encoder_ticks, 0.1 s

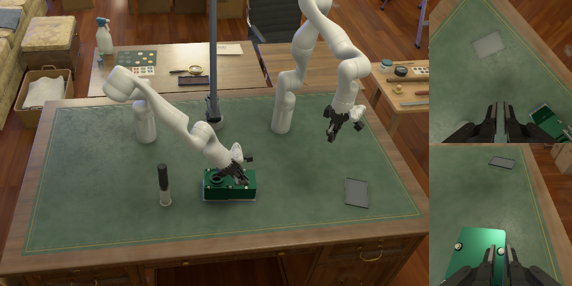R joints -5 51 -54 99 22 27 42, 479 62 134, 1 57 -82, 100 -1 1, 17. L joints -5 10 8 98 -2 71 -32, 426 405 291, 0 0 -100, 71 -71 0, 10. Camera 1457 -208 1349, -70 10 -71, 12 99 2
1996,2629,1431,3171,2296,2350,2530,17,1987,2165,2136,3168,2029,2859,1690,10

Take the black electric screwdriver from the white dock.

1961,2594,1405,3165,2284,2419,2544,23,1987,2165,2136,3168,2029,2859,1690,10
